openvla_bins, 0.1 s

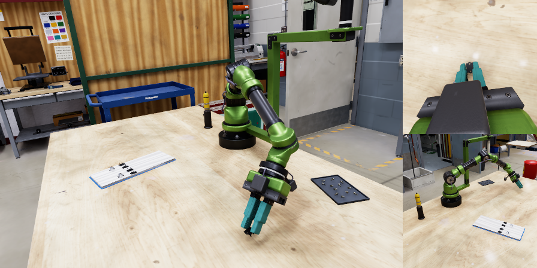R 117 215 643, -40 90 -17, -70 -19 69, 17. Camera 473, -8 -94 -33

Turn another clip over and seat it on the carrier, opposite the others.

119 124 136 136 141 124 30
